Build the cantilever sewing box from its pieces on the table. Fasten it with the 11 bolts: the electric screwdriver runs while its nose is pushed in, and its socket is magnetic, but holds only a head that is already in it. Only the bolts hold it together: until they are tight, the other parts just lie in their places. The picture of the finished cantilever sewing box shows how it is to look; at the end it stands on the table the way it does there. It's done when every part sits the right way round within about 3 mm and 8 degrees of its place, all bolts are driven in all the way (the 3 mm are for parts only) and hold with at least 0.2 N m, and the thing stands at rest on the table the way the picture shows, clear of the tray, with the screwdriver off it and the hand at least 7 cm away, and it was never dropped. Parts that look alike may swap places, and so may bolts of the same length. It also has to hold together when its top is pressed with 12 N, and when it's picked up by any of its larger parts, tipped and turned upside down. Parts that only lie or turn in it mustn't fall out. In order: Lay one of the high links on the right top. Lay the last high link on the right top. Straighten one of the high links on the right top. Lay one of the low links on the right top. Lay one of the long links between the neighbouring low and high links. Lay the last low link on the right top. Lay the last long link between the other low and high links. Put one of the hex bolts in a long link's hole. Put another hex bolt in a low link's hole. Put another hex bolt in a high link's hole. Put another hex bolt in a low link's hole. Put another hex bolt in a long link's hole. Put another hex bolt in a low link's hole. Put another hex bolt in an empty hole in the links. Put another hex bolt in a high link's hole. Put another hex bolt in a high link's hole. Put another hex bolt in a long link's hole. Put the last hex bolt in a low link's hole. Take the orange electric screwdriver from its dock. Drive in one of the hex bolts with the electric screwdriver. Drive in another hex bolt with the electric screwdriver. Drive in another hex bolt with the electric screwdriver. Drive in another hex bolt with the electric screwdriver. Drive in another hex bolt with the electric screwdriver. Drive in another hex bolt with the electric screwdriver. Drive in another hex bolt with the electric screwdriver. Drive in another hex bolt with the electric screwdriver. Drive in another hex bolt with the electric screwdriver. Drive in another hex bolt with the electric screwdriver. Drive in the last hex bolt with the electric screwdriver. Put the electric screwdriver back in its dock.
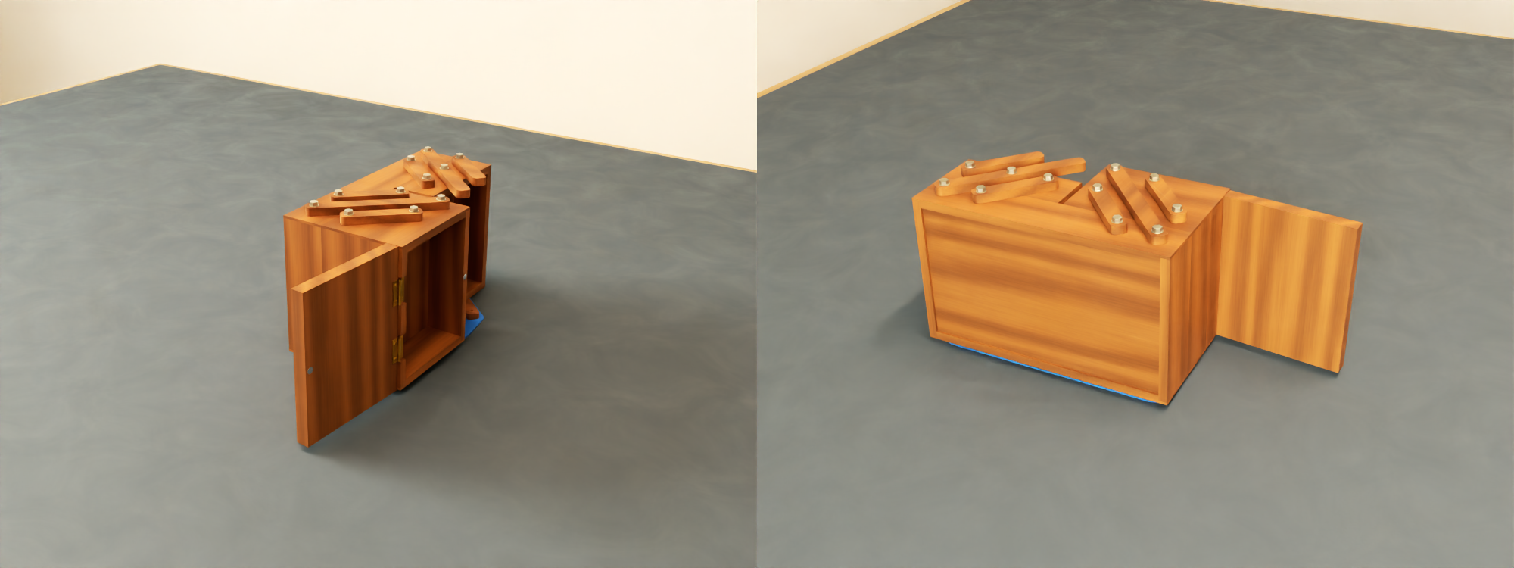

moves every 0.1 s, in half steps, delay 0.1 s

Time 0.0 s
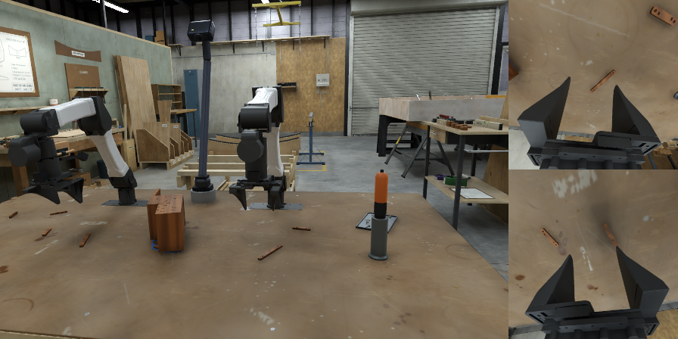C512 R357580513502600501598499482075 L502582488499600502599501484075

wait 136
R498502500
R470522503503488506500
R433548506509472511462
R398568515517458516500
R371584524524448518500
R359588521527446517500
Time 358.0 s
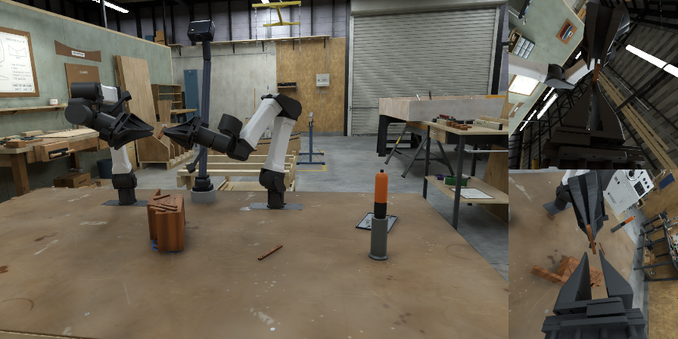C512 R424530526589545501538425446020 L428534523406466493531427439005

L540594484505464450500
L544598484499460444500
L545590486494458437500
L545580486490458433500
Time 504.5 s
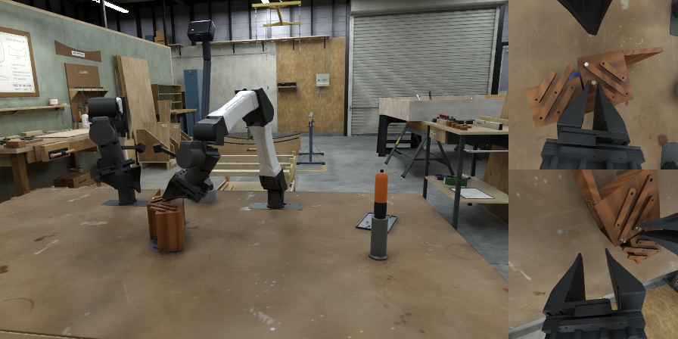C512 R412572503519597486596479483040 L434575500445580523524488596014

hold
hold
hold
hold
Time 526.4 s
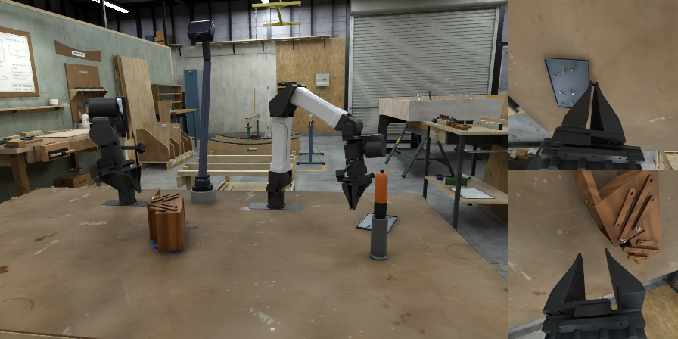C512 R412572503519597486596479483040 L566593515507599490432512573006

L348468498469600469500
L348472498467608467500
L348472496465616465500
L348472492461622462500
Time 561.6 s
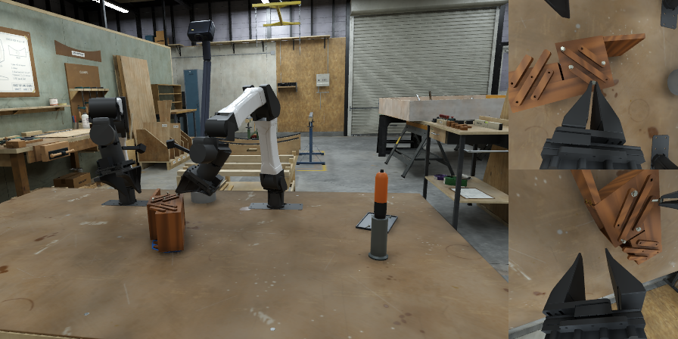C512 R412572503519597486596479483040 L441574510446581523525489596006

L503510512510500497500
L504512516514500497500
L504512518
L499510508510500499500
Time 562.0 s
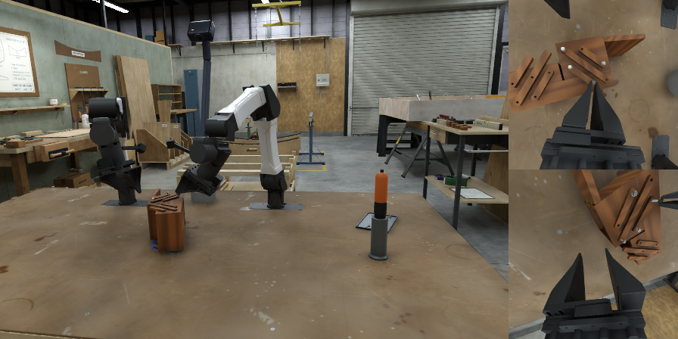C512 R412572503519597486596479483040 L441574510446581524525488596006

L492508495502500504500
L489506491499500506500
hold
L494508499504500502500
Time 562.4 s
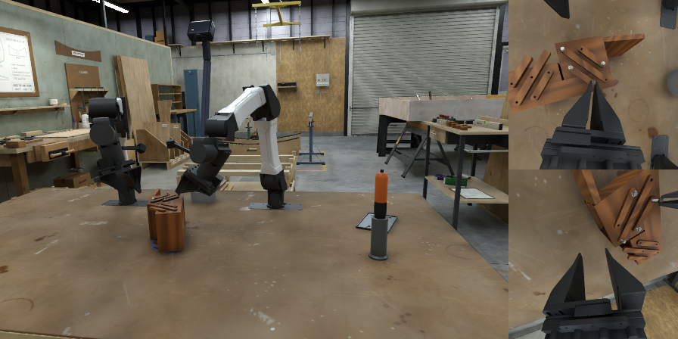C512 R412572503519597486596479483040 L441574509445581523525489596006

L504510516514500497500
L506514517514500495500
L503516510511500495500
L500518504508500497500
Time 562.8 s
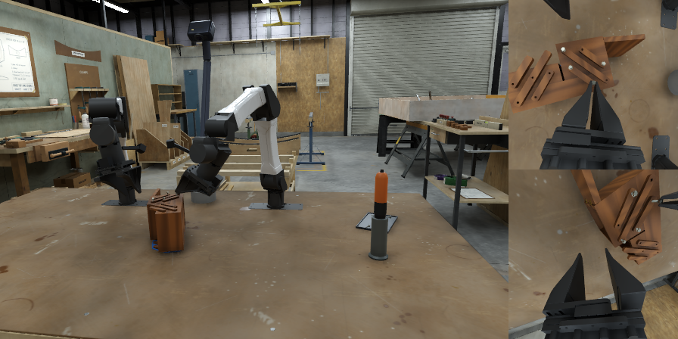C512 R412572503519597486596479483040 L441574510446581524525488596006

hold
hold
hold
hold
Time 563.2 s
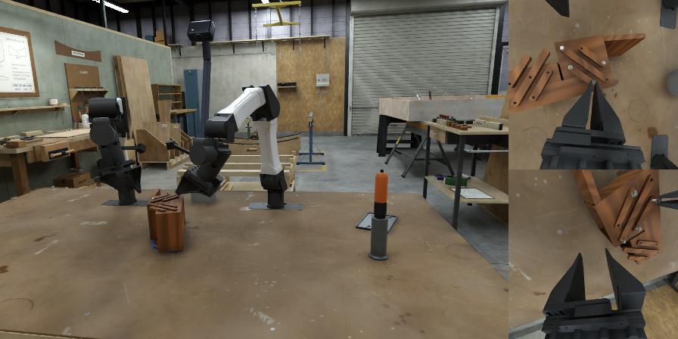C512 R412572503519597486596479483040 L441575510446581524525487596006

hold
hold
hold
L500508502504500498500
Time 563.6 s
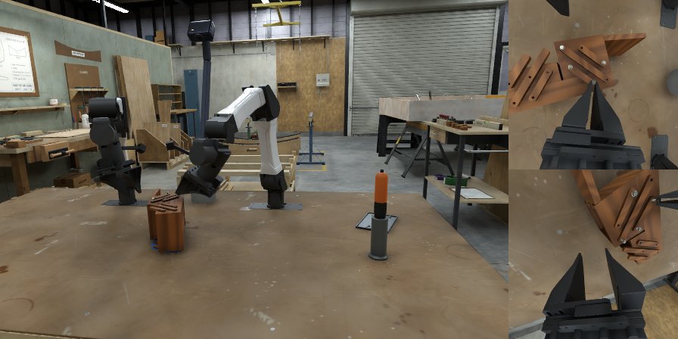C512 R412572503519597486596479483040 L441575510446581524525487596006

L500502500500500500500
L500498498500500500514
L500496498498500500508
hold
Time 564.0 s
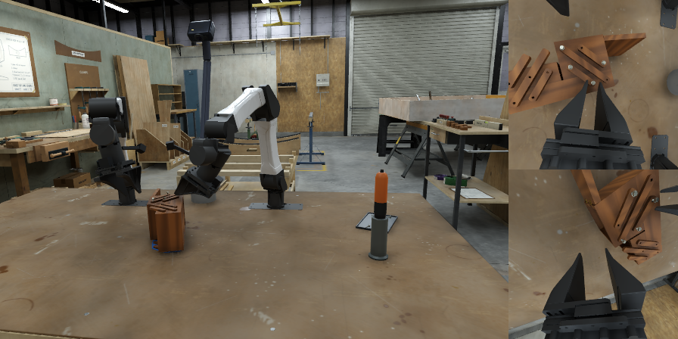C512 R412572503519597486596479483040 L441575510446581524525488596014

hold
hold
hold
hold
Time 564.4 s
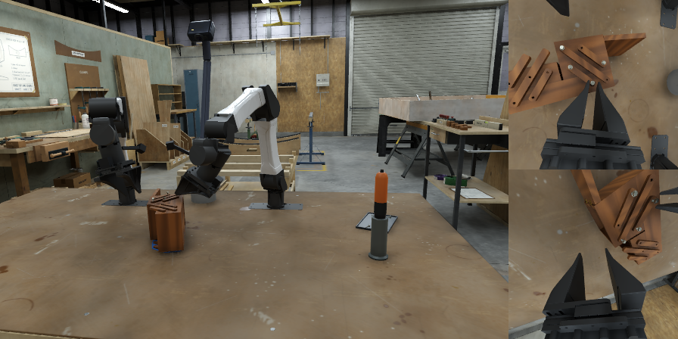C512 R412572503519597486596479483040 L441575510446581524525488596014

hold
hold
hold
hold
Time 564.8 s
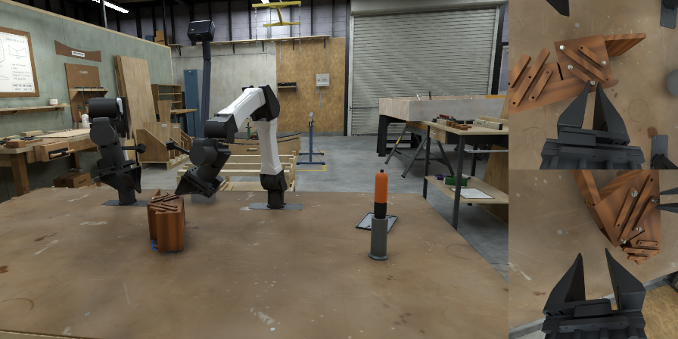C512 R412572503519597486596479483040 L441575510446581524525488596014

hold
hold
hold
hold
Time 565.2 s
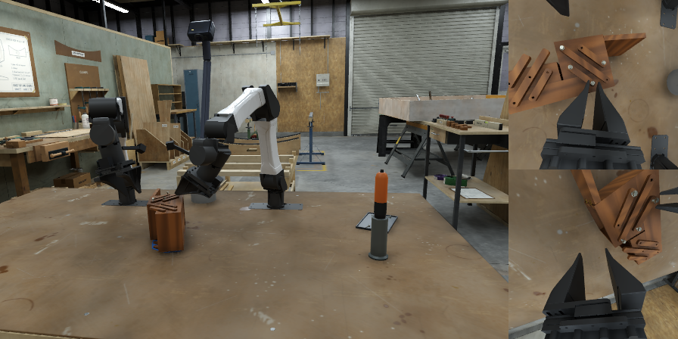C512 R412572503519597486596479483040 L441575510446581524525488596014

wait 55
L500498500
hold
L500492500498500502500
L500482500494500503500
L500472500491500505500
L500466500489500507500
L504458500
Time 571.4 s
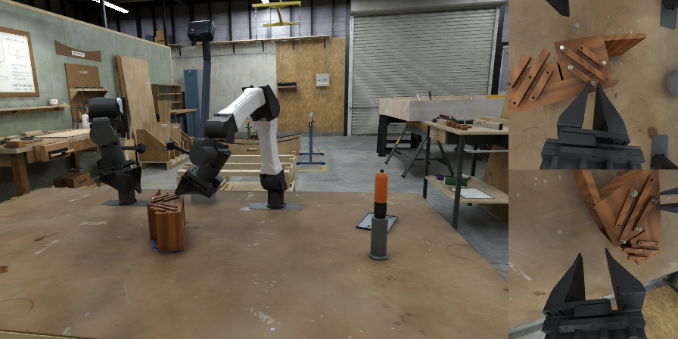C512 R412572503519597486596479483040 L441574510446581524525489596014

L512450501487502507500
L522450500483506508500
L536456499477510510500
L561462496469510511500
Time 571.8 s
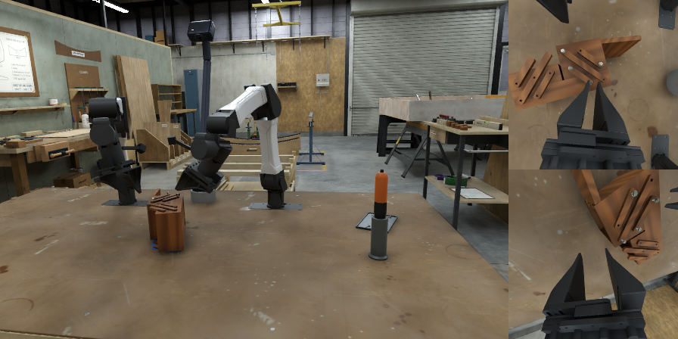C512 R412572503519597486596479483040 L444570509444580520526494596014

L593474493459510510500
L623490495453508508505
L645508499447506505500
L653518500442508501497
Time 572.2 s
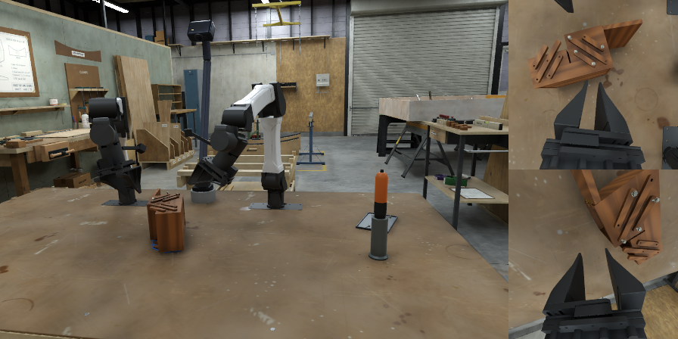C512 R412572503519597486596479483040 L460568508440580505524512596019

L650526502436510496500
L650532502433512490500
L653538500429512483500
L655542498428514475500
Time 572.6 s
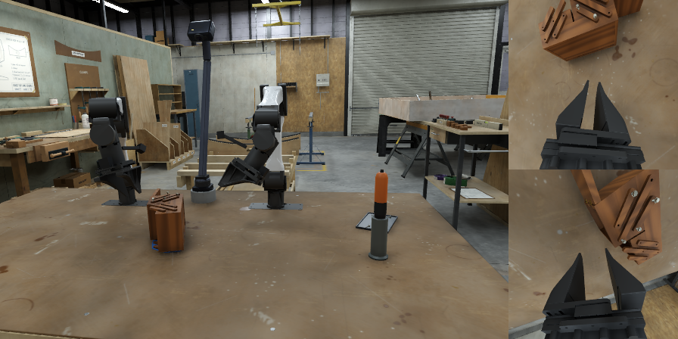C512 R412572503519597486596479483040 L481572508442580483522535591016

L657542501429516467500
L656540505429518459500
L656538508432520452500
L658538513437522444500
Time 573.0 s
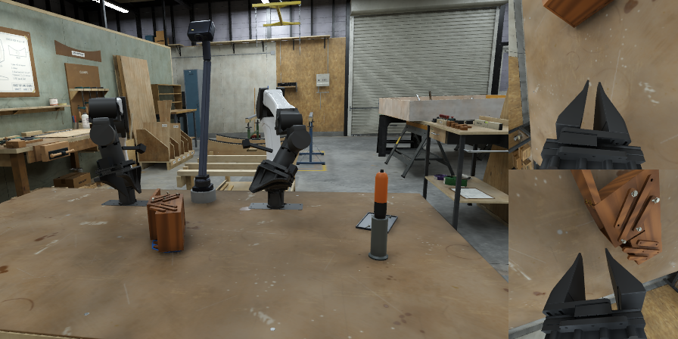C512 R412572503519597486596479483040 L503577507454579460528556578016

L659538515441524438500
L661538517446528433500
L663538519453530427500
L663538523459532422500
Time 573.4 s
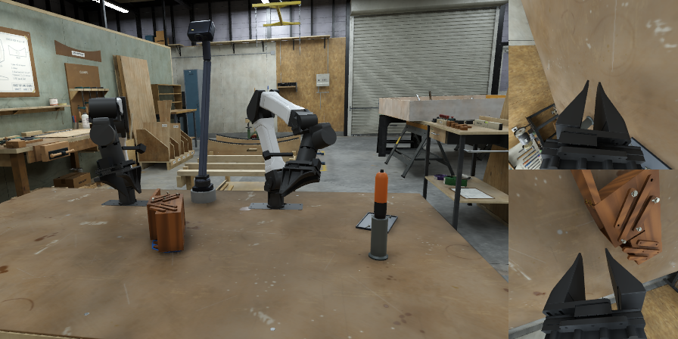C512 R412572503519597486596479483040 L523580509471579446544562565016

L662540527467534423500
L666542530475534421500
L674538528482534418500
L680534529486534416500
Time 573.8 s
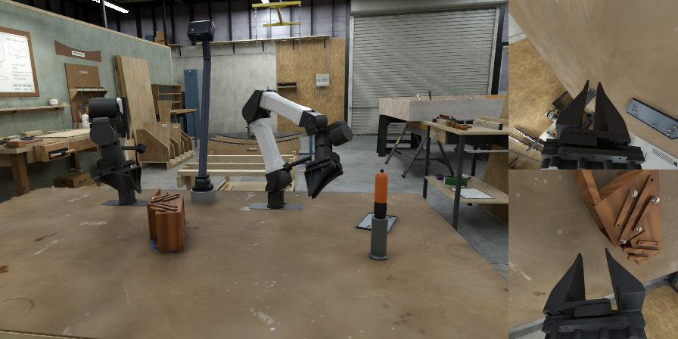C512 R412572503519597486596479483040 L548585514493577437569550552016

L684526531490534417500
L686522535494532417500
L685520539497530419500
L679520537499528426500
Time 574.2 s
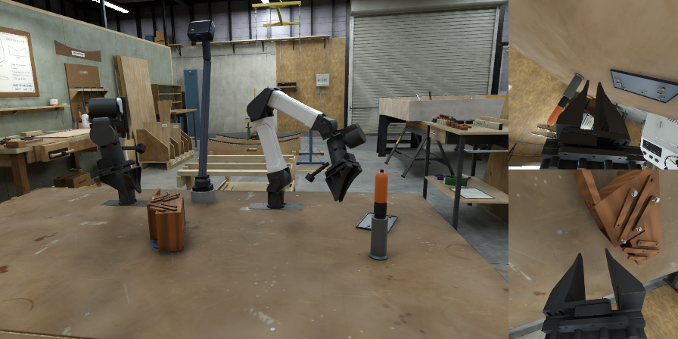C512 R412572503519597486596479483040 L569591520509576435585527544016

L668522534500526434500
L652526530499522444500
L630528526500518456500
L602532522499514466500
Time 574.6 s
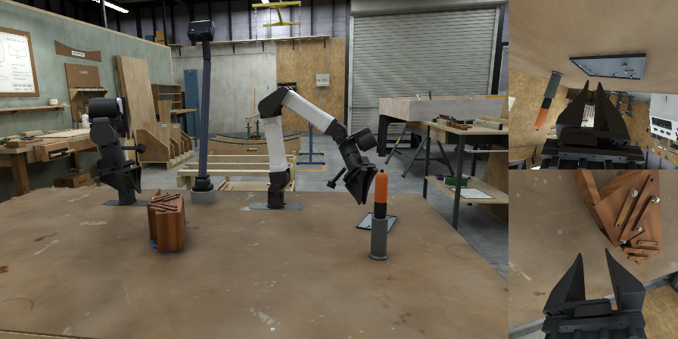C512 R412572503519597486596479483040 L587597527520574436591509539016

L569538516500512478500
L541540512499510486500
L522534506499508492500
L510530505
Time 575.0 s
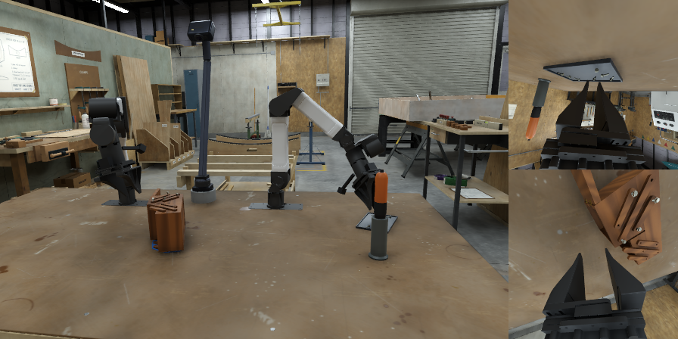C512 R412572503519597486596479483040 L593602529523574437593503537016

L500528502498506500500
L494526501
hold
hold
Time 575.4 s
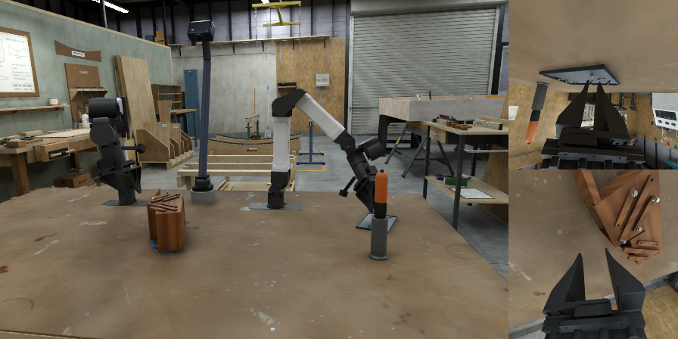C512 R412572503519597486596479483040 L593604529522574437593503536016

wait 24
L496510500
L502490498498502496500
L508472499497500490500
L510462497495500487500
L510458497497500488500
L500460500503498494500
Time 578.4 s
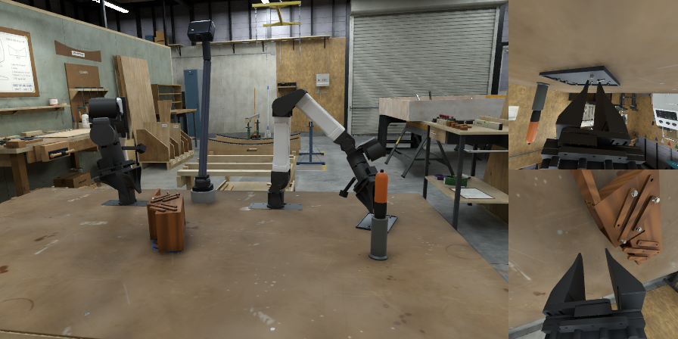C512 R412572503519597486596479483040 L594602529524573436593501536016

L487470505511494509500
L474488516526490525500
L470500523541486538500
L474502518556488543500
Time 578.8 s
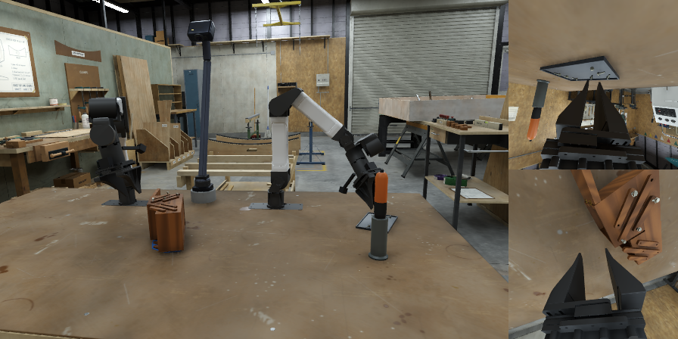C512 R412572503519597486596479483040 L593599529523576439593502537016

L481510510568490548496
L486512503578494549500
L492506495582498544500
L501502488581500534500
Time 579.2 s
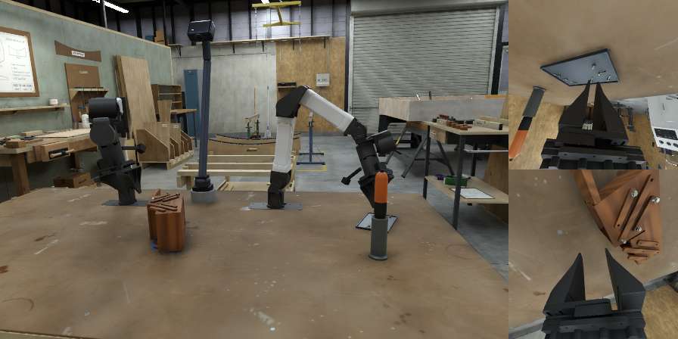C512 R412572503519597486596479483040 L594598527509591459592508539012

L508504481576502525500
L510510479567502518500
L512516481555502513500
L511520485543502508500
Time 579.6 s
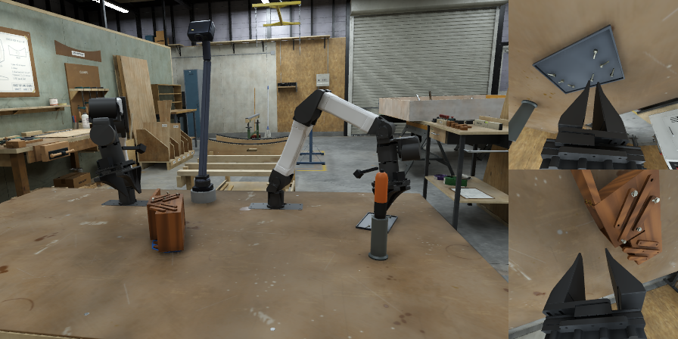C512 R412572503519597486596479483040 L598598519500599487593505537012

L509524491534502505500
L509524493522500502500
L509526495
L500528500512498501500
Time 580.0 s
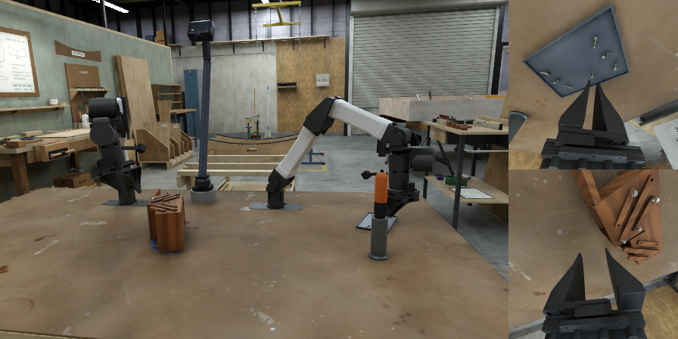C512 R412572503519597486596479483040 L600601516498600500594502535012

L491528505510498503500
L489524507510498505500
hold
hold
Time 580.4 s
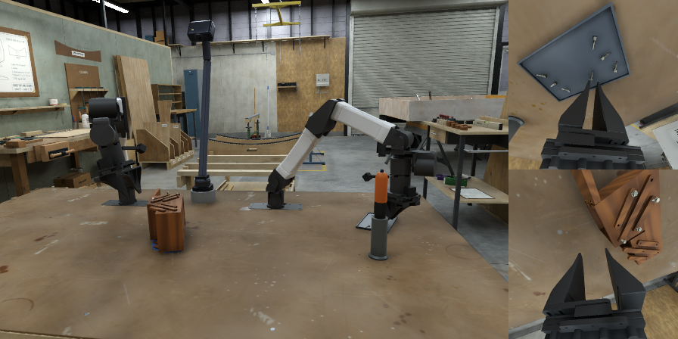C512 R412572503519597486596479483040 L600603516498600502594502535012

hold
hold
hold
hold
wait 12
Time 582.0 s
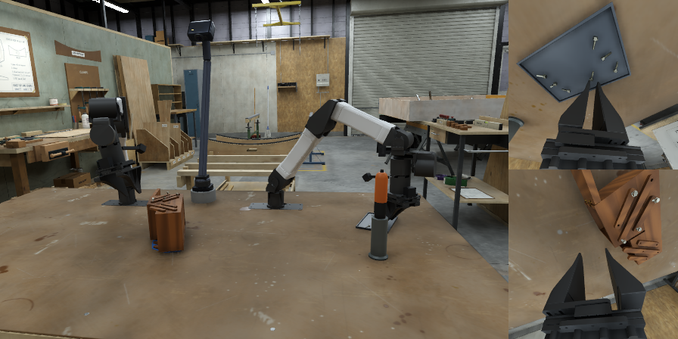C512 R412572503519597486596479483040 L600603517497600503594502535012

hold
hold
hold
hold
hold
hold
hold
hold
L491518505
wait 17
L490510503504498504500
L488500501499500506500
L486498501499500508500
hold
hold
hold
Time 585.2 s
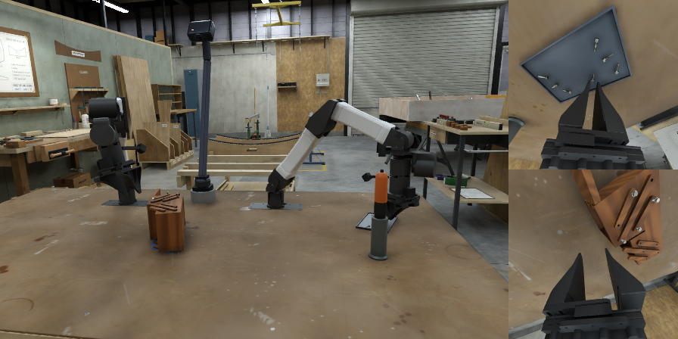C512 R412572503519597486596479483040 L599603517495600503593503535012

L492508499499500506500
L490520503503500508500
L492524503
L493528505505500507500
L493530505
L496528504505500507500
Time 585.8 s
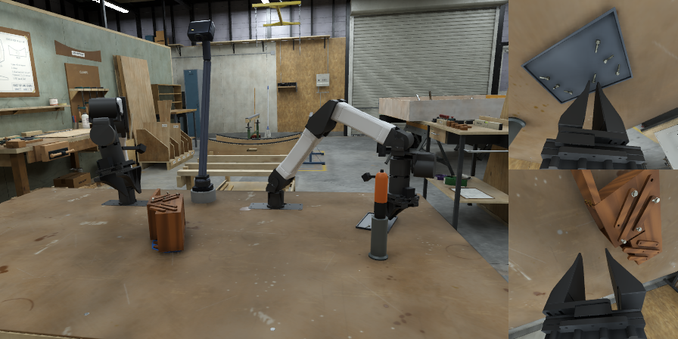C512 R412572503519597486596479483040 L599604517494600503593504536012

L494528503505500507500
L494528503505500507500
hold
hold
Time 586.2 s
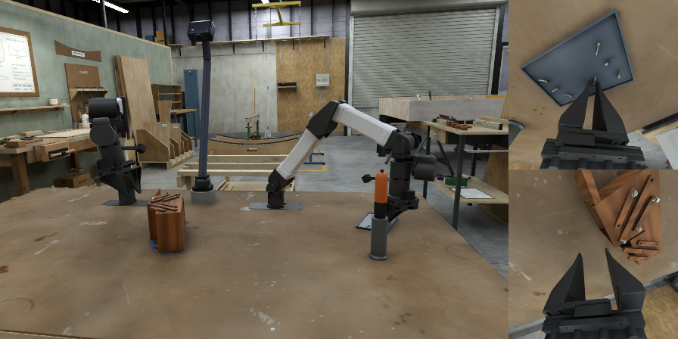C512 R412572503519597486596479483040 L599605517494600504593505536012

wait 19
L496522504
L498512502502500504500
L502502502500500500488
L502498500
hold
L500498500
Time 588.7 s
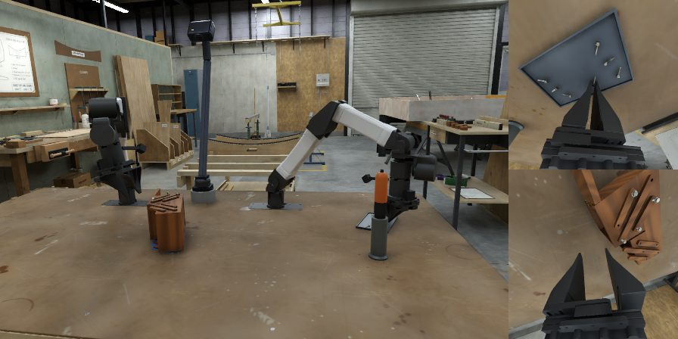C512 R412572503519597486596479483040 L599605518494600504593504536006

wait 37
R500504502
R531492511507490485500 L502490498498500498500
R576474521514474461500 L506476497497500494500
R612450523516462437500 L508468497495500493500
R635428517512452419500 L508464497493500491500
R631420500502450412500 L502460496493498493500
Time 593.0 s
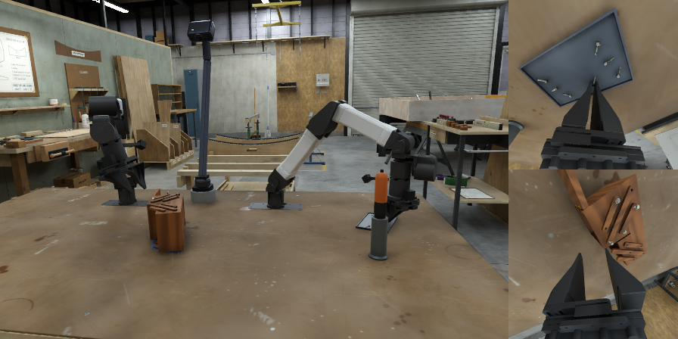C512 R421567503536593490593463492040 L599605518494600504593504536006

R611418478490454411500 L494454497492494495500
R605436472482454412500 L481448484487496491500
R611462478482450412500 L469444465479498486500
R611496492488448416500 L438440454473504483500
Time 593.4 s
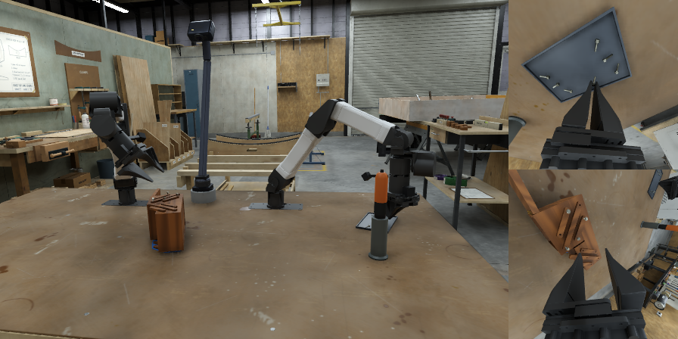C512 R437556500571570496570430513040 L598600517498600501593502536006

R606530510501450426500 L405438445468508481500
R594546521512454441500 L375440440464514481500
R588540524514460455500 L359444443459516482500
R577524517507468467500 L352450450457518484500
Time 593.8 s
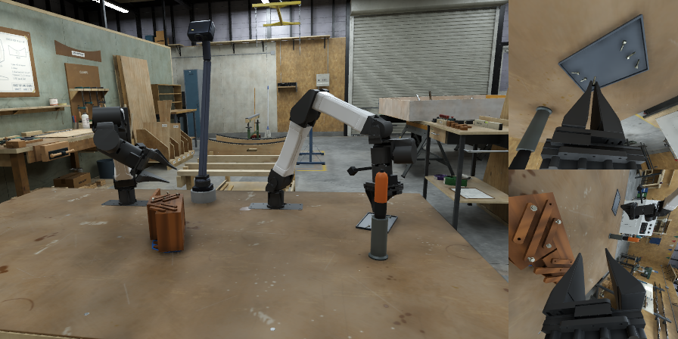C512 R447561501585552511549415520040 L583594512504599490596499528006

R560502506500476474500 L349456456453518488500
R540486500 L347460458451522489500
R522484502497490486500 L345462457448526493500
L343464459446528497500
